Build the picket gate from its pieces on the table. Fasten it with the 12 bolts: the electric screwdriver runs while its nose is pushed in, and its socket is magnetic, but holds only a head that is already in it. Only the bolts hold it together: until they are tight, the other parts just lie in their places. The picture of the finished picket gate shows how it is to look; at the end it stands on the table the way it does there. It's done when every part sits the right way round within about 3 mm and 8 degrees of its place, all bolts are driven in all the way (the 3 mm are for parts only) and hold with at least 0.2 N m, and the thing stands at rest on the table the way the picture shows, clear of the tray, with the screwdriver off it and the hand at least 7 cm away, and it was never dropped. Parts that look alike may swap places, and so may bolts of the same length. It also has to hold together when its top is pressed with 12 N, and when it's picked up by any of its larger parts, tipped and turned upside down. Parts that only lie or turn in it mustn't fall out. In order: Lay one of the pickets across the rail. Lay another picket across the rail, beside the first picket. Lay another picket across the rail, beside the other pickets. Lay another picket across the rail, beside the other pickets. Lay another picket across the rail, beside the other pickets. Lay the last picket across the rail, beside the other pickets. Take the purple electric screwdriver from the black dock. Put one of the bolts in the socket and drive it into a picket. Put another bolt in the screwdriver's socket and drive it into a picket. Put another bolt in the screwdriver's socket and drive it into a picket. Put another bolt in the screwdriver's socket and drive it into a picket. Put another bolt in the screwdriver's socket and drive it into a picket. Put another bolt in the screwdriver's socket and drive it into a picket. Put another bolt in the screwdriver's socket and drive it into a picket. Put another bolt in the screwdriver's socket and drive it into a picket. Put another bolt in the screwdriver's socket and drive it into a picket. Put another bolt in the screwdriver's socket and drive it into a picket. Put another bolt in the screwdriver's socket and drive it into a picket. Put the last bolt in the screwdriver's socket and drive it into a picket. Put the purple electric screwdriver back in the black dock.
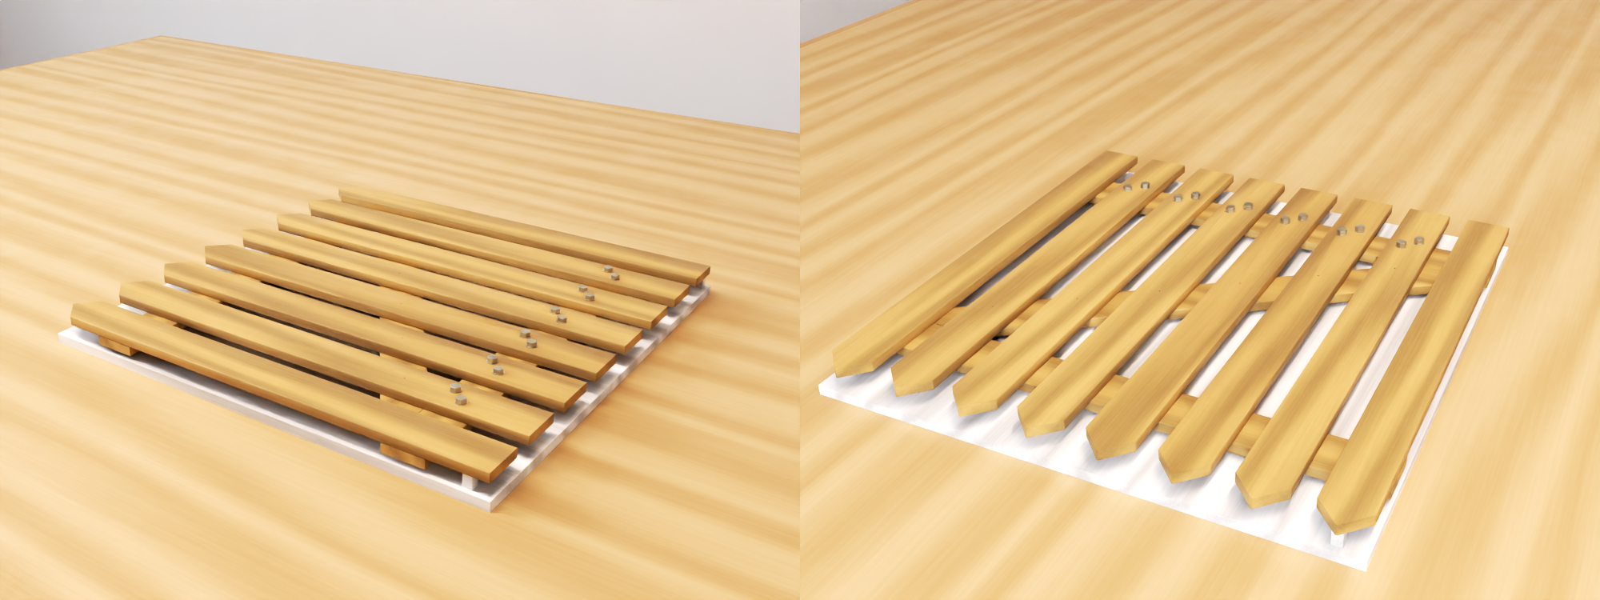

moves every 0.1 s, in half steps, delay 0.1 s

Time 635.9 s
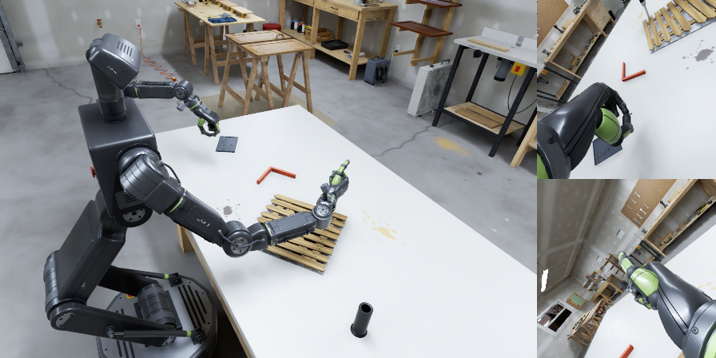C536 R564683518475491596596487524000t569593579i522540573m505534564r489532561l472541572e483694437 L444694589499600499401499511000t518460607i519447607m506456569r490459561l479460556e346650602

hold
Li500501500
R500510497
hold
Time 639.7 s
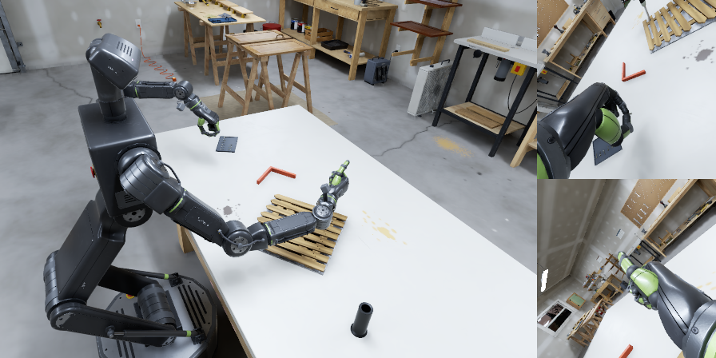C536 R564683518475491596596487524000t569593579i522540572m505533563r489531561l472541572e483694438 L444694589499600499401499511000t518460606i519447608m506456569r490459561l479460556e346650602

R501462496i500501495
R501464496
hold
R495494496
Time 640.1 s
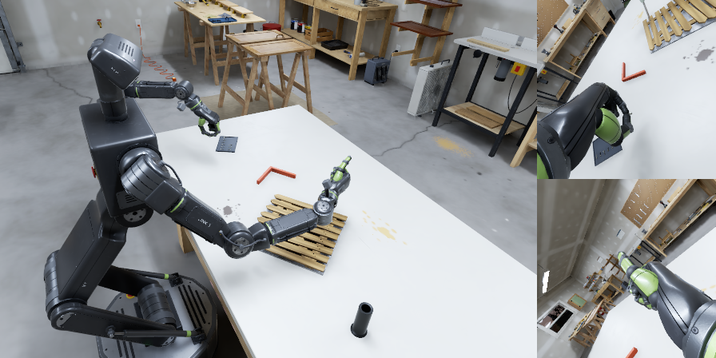C536 R565678518475490596596487524000t569593579i522540572m505533563r489531561l472541572e484694436 L445694589499600499401499512000t518460606i519447608m506456569r490459561l479460556e346650602

hold
R500496497500500500500
hold
hold
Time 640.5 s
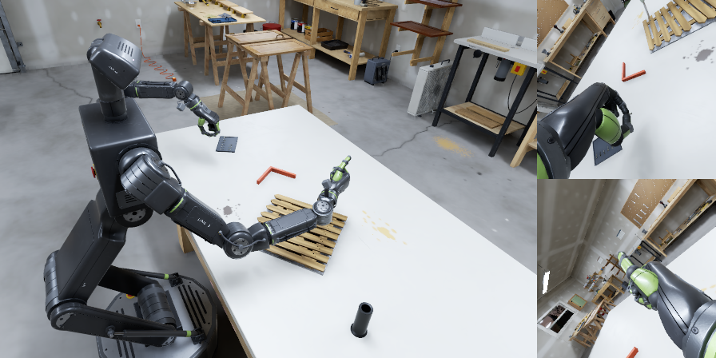C536 R565678517475489596596488523000t569593579i522540572m505533563r489531561l472541572e484694436 L445694588499600499401499511000t518460606i519447608m506456569r490459561l479460556e346650602

hold
hold
R498498499
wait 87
R497494497 L500498497
R494490501 L505498497495502496500
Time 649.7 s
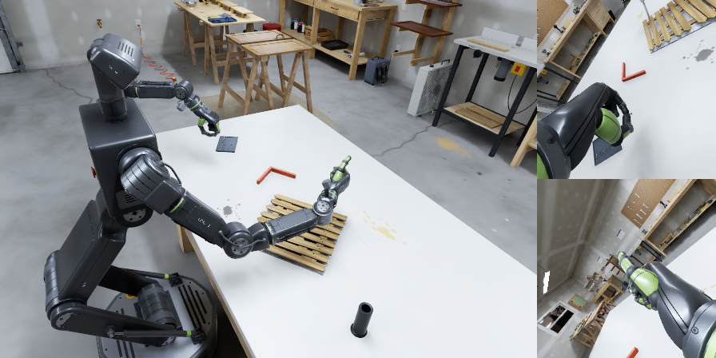C536 R565678518475489596596488523000t569593579i522540572m505533563r489531561l472541572e484694436 L445694588499600499401499511000t518460606i519447608m506456569r490459561l479460556e346650602

R490486502498498499500 L511498496489504491500
R480478509498496499500 L521500494483506486500
R469472513500494500500 L528500492477506481500
R462472518500492500500 L533500491474504478500
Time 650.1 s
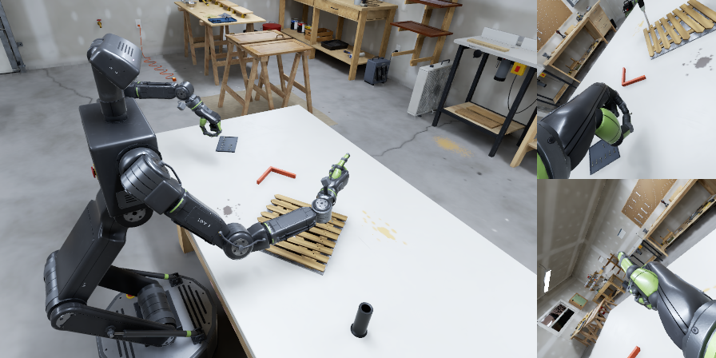C536 R562675519474490596596487525000t569593579i522540572m505533563r489531561l472541572e483694435 L448694588505600492401506514000t518460606i519447608m506456569r490459561l479460556e346651602

R461470520498492499500 L536502491471504479500
R459470521498492499500 L537502489467502481500
R458470520500492500500 L537502489466500482500
R459470518500490500500 L534502489467496483500
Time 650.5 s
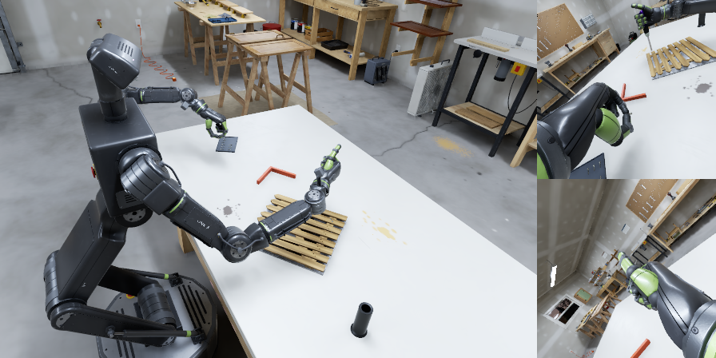C536 R554670523468490594594487530000t569593579i522540572m505533563r489531561l472541572e482695433 L456694585519594470404524513000t518460606i519447608m506456569r490459561l479460556e348659601

R459470518500490500500e505496488 L533504488467492486500
R458470520498492499500 L531504487466490488500
R458470520498492499500 L531504487466486491500
R458470520500492500500 L527504486468484492500
